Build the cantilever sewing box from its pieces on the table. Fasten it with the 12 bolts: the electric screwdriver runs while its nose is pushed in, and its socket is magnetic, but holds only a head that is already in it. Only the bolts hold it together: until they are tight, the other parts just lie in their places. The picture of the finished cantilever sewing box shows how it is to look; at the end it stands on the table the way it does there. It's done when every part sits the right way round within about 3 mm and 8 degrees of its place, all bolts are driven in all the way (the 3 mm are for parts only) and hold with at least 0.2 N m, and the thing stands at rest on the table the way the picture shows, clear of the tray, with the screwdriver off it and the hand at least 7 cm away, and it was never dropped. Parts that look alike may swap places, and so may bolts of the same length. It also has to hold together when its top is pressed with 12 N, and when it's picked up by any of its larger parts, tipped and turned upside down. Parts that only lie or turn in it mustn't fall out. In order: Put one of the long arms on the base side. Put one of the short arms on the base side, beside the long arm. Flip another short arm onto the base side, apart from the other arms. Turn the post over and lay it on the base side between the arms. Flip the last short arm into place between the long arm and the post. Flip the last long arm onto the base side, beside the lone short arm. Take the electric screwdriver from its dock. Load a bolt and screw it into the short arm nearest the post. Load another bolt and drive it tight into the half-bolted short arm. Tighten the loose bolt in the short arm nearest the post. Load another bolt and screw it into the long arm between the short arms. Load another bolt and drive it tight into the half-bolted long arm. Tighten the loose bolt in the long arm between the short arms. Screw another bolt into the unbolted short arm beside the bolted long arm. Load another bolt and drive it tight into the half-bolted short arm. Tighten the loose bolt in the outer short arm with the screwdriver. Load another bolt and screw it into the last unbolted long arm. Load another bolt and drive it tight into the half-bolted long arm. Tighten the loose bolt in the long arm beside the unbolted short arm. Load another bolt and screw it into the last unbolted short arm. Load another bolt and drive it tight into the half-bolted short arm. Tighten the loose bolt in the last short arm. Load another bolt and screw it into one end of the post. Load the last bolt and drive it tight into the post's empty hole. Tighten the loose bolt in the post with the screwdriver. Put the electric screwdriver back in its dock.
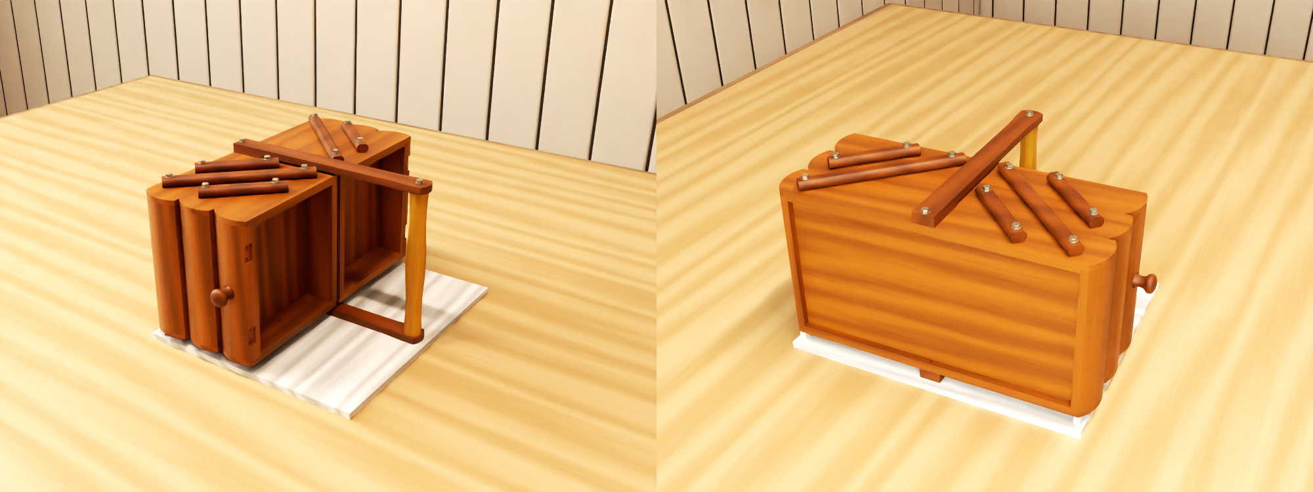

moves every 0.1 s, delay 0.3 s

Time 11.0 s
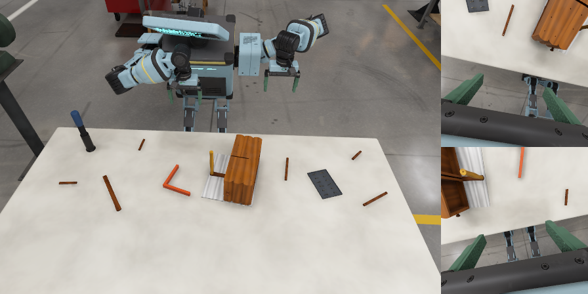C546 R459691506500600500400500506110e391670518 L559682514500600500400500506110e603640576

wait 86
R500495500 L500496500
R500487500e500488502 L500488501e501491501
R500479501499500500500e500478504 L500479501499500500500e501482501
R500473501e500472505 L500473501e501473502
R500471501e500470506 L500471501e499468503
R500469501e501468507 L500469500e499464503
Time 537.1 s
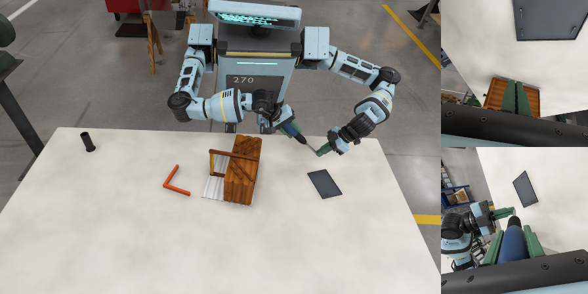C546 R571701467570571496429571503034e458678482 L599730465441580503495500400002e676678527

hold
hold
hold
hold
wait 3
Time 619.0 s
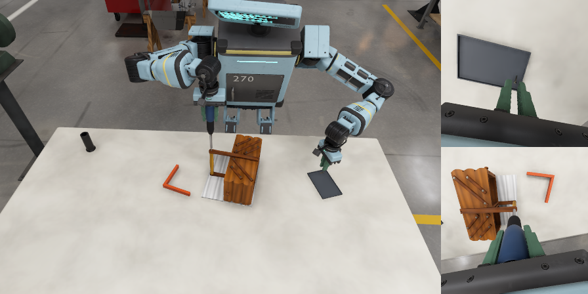C546 R486682467500600500400500505034e419646501 L612754467500600500474500596012e669687519

hold
R500500500
R500500500
R500501500
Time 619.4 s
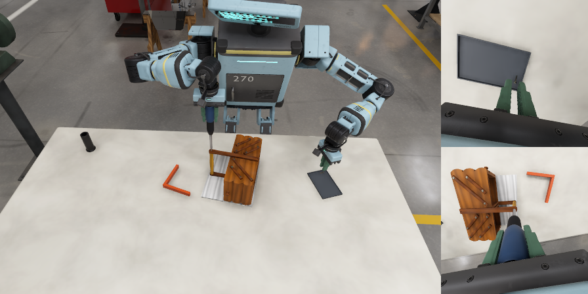C546 R486683467500600500400500505034e419646501 L612754467500600500474500596012e669687519

R500502500
R500502500
R500502501
R500501501
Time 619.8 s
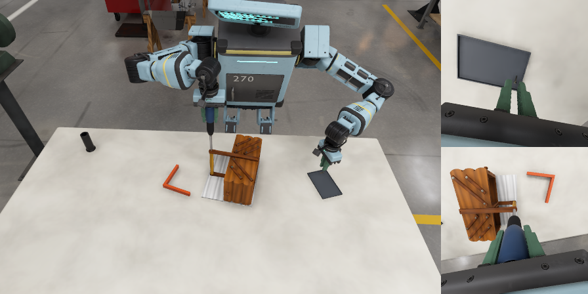C546 R486684467500600500400500505034e419647501 L612754467500600500474500596012e669687519

R500501500
hold
R501500500
hold
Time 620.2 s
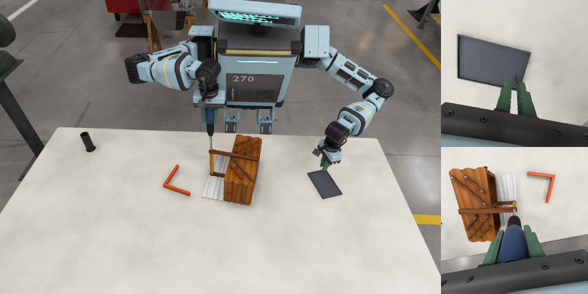C546 R486685468500600500400500505034e418647501 L612754467500600500474500596012e669687519

R500500500
hold
R500499500
hold
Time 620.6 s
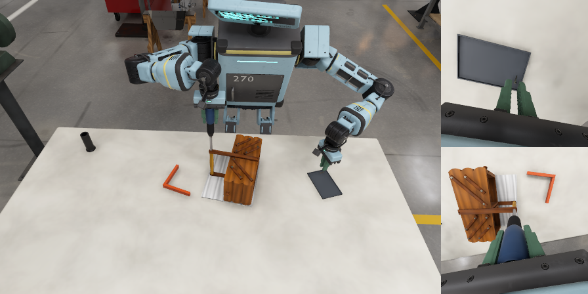C546 R486685467500600500400500505034e419647501 L612754467500600500474500596012e669687519

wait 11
R500500501
R501500502
R501500502
hold
R500500500
R499500499
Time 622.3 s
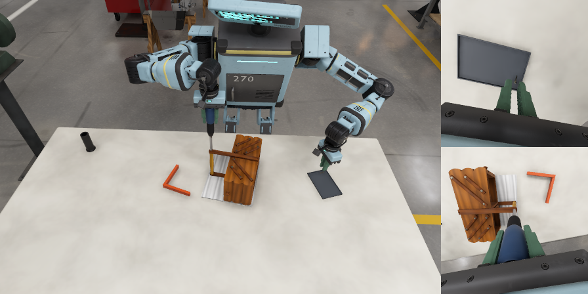C546 R486685468500600500400500505034e418647501 L612754467500600500474500596012e669687519

R498500499
R498500499
R500500499
R502500500
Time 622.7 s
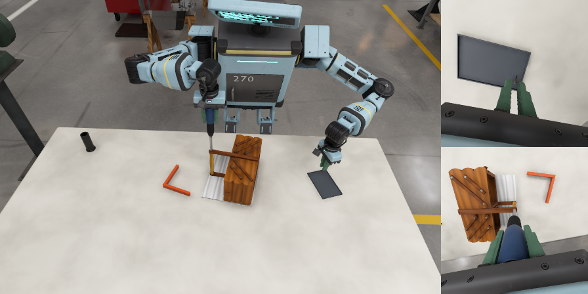C546 R486685468500600500400500505034e418647501 L612754467500600500474500596012e669687519

R503500501
hold
R500499501
R499499500500500499500
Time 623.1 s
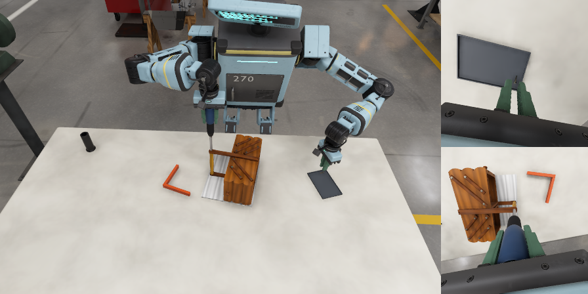C546 R486685467500600500400500505034e418647501 L612754467500600500474500596012e669687519

hold
hold
hold
hold
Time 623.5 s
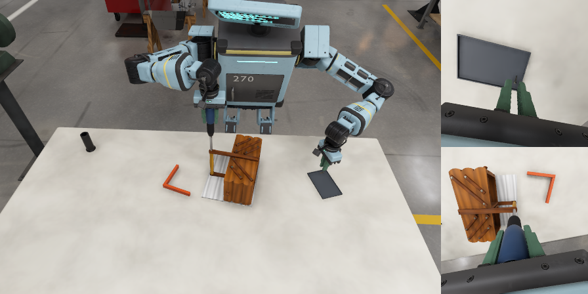C546 R486685468500600500400500505034e418647501 L612754467500600500474500596012e669687519

Re505530492
R500500500
hold
R500501500e498495502
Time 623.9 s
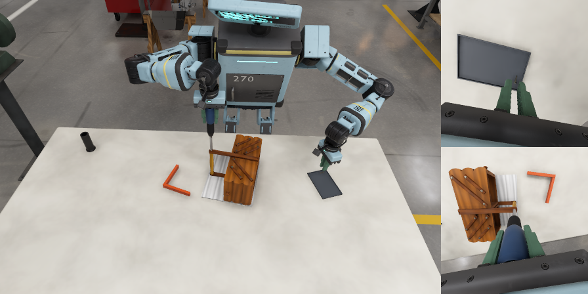C546 R486685468500600500400500505034e418647501 L612753467500600500474500596012e669687519

hold
hold
hold
hold
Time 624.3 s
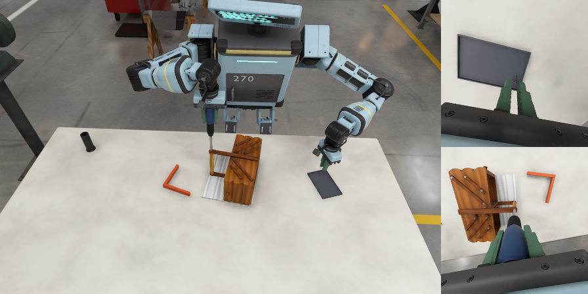C546 R486685468500600500400500505034e420654499 L612754467500600500474500596012e668687519

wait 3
R501500501
R502500502
R502500502
R501499501
R499499500
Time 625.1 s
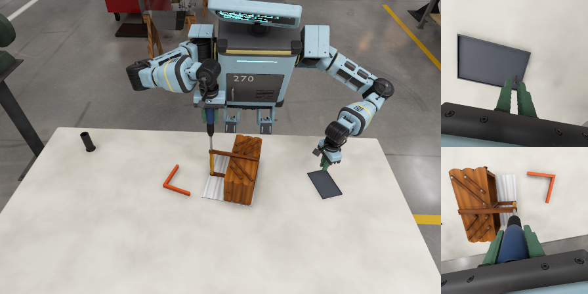C546 R486685468500600500400500505034e419654499 L612754467500600500474500596012e668687519

R498499499
R497500499
R499500499
R501500500
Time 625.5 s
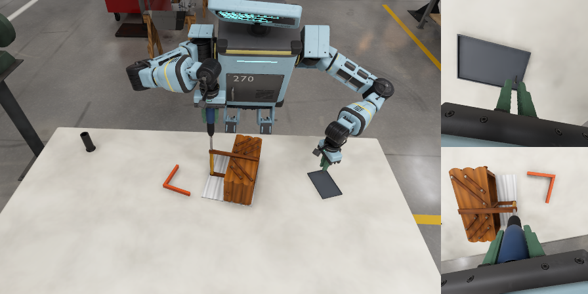C546 R486685468500600500400500505034e419653499 L612754467500600500474500596012e668687519

R503500500
R503500500
hold
R500500501
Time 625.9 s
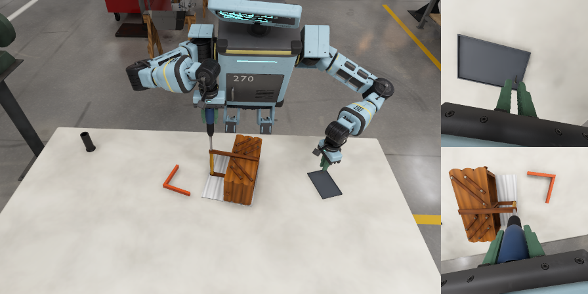C546 R486685468500600500400500505034e419654500 L612753467500600500474500596012e668687519

R499500501
hold
hold
hold
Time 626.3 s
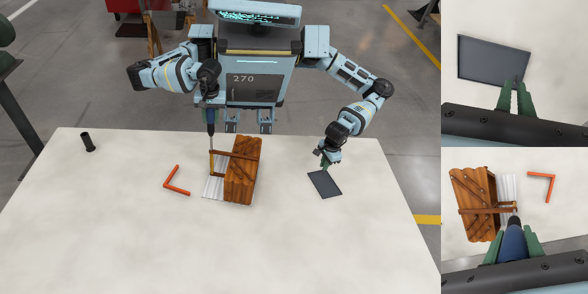C546 R486685468500600500400500505034e420654499 L612754467500600500474500596012e668687519

hold
Re506523494
hold
R499500500
R498499501
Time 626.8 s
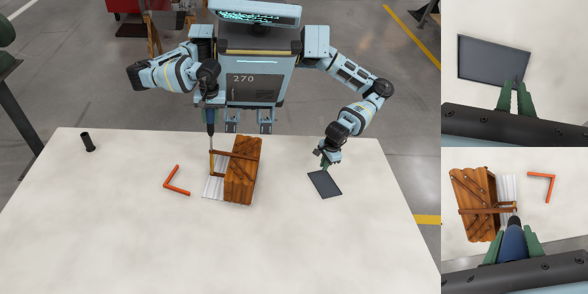C546 R486685468500600499400500505034e419654499 L612754467500600500474500596012e668687519

R498500502
R498500501
R500500499
R501500498
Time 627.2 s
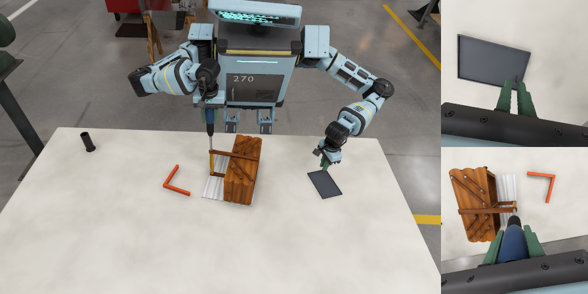C546 R485685468500600500400500505034e421659498 L612754467500600500474500596012e669687519

R502500497
R502500498
R501500501
R500499503
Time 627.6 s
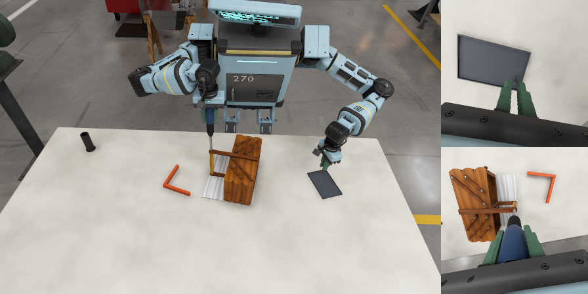C546 R486685467500600500400500505034e421660498 L612754467500600500474500596012e669687519

R499499503
hold
R500500500
R500500499
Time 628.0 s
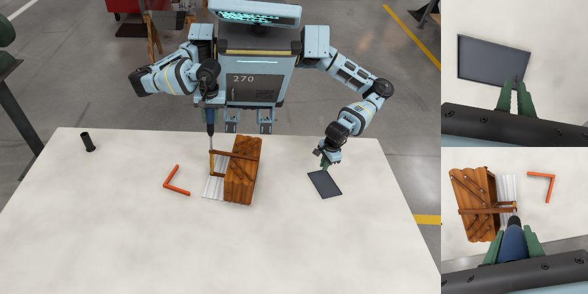C546 R486685468500600500400500505034e421659498 L612754467500600500474500596012e669687519

hold
hold
hold
hold
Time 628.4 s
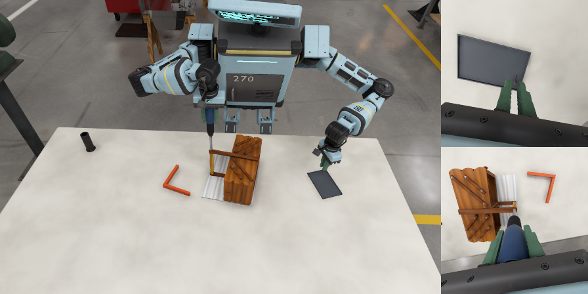C546 R486685468500600500400500505034e421659498 L612754467500600500474500596012e669687519

Re506517496
R500500500
hold
hold
hold
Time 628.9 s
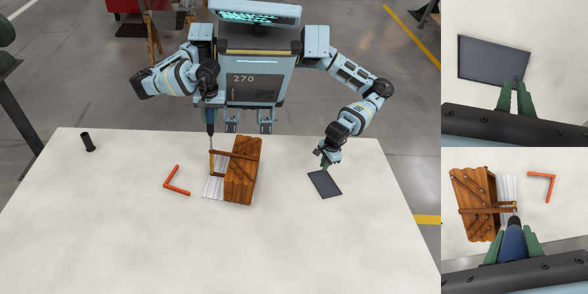C546 R486685468500600500400500505034e422662497 L612753467500600500474500596012e668687519

hold
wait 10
R500501500 L502505502
R500502499e498496501 L503512503500499500500
R500504499e496493502 L504515504
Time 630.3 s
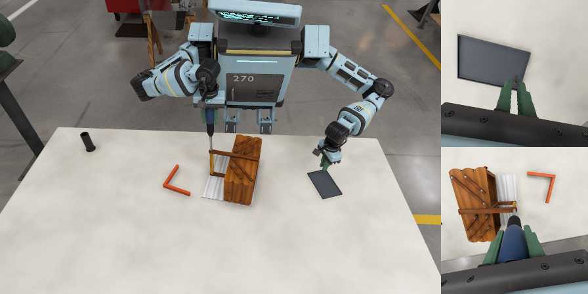C546 R486685468500600500400500505034e422664497 L612754467500600500474500596012e668687519

R500504500 L503514503500499500500
R500504500e497495503 L501512501
L500511500
Re497493503 L500509501
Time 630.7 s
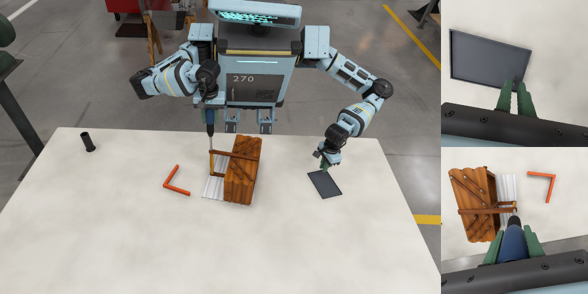C546 R486686468500600500400500505034e422662497 L614758469500600500473500596012e669688520

L500509501
Re497493502 L501504497
Re496492502 L501502495
R500503500 L501500494
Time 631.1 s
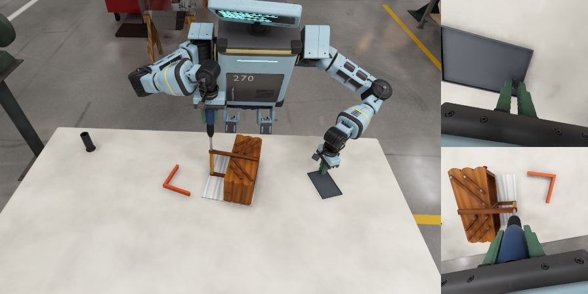C546 R486686468500600500400500505034e421660498 L614763469500600500472500596012e668689520

Re498494502 L502499494
L501499496
Re498493503 L499500500
L496501502
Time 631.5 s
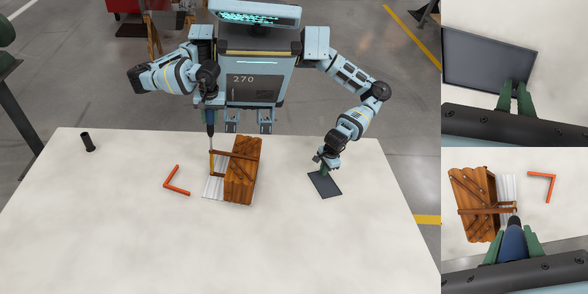C546 R486686468500600500400500505034e420657499 L614764467500600500472500596012e668691520

R500503500e498493503 L493500501
L494502501
Re498493502 L497502499
Re498493502 L500503500
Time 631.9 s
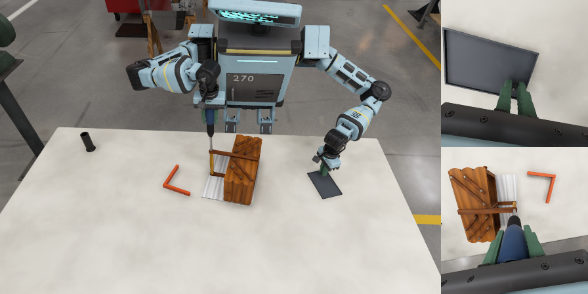C546 R486686468500600500400500505034e419653500 L613764467500600500472500596012e667690519

R500503500e498493502 L500501500
L500500499
hold
hold
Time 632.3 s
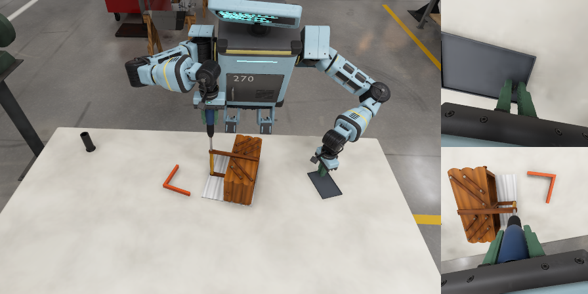C546 R486686468500600500400500505034e418650501 L612765467500600500472500596012e666691519

hold
hold
hold
hold
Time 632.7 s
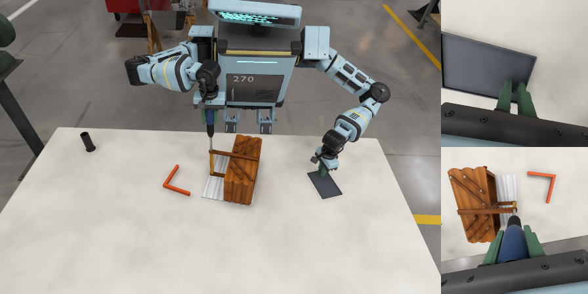C546 R486686468500600500400500505034e418649501 L612765467500600500472500596012e667692519

hold
hold
hold
hold
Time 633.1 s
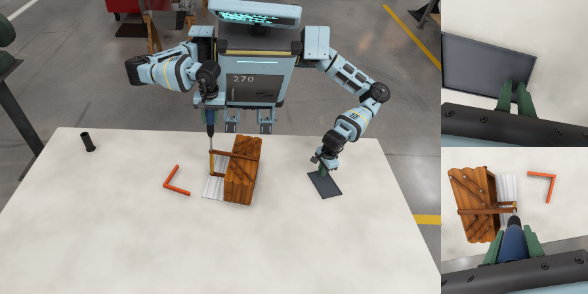C546 R486686468500600500400500505034e418649501 L612765467500600500472500596012e667692519

hold
hold
R500501499
R500499500 L501500500
